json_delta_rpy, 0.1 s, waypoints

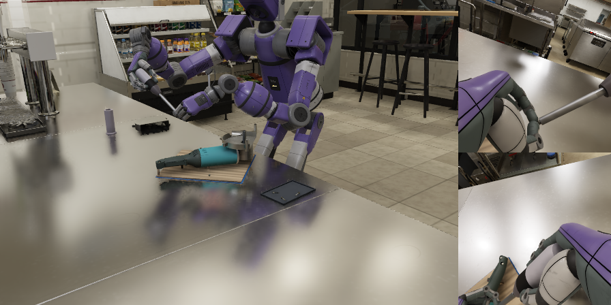R 591 -189 276, -7 78 -63, 85 -29 -45, 29, tips 15 24 124, 23 67 126, 5 68 125, -10 43 55. L 574 -72 167, 11 -77 -63, -99 -15 2, 0, tips 17 -39 106, 19 -52 108, 7 -45 63, -10 -43 56. Base. Camera 1621 1036 572, -72 -60 -34, -63 78 -2

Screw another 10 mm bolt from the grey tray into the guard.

{"right": {"position": {"x": -1.0, "y": 5.6, "z": -4.5}, "rotation": {"roll": -0.1, "pitch": 0.2, "yaw": 0.5}, "grip": 0.15, "thumb": {"thumb_x": 3.3, "thumb_y": 28.9, "thumb_z": -9.0}, "index": {"index_x": -1.6, "index_y": -15.7, "index_z": -5.1}, "middle": {"middle_x": 0.1, "middle_y": -14.4, "middle_z": -5.2}}, "left": {"position": {"x": -0.4, "y": -2.0, "z": 2.5}, "rotation": {"roll": -0.2, "pitch": 0.2, "yaw": 0.3}, "thumb": {"thumb_x": 0.8, "thumb_y": -8.2, "thumb_z": -3.1}, "index": {"index_x": 2.9, "index_y": 14.0, "index_z": -12.1}, "middle": {"middle_x": 0.0, "middle_y": 0.0, "middle_z": -0.1}, "ring": {"ring_x": 0.0, "ring_y": 0.4, "ring_z": 0.1}}, "base": {"forward": 0.0, "left": 0.0, "turn_left": 0.1}}
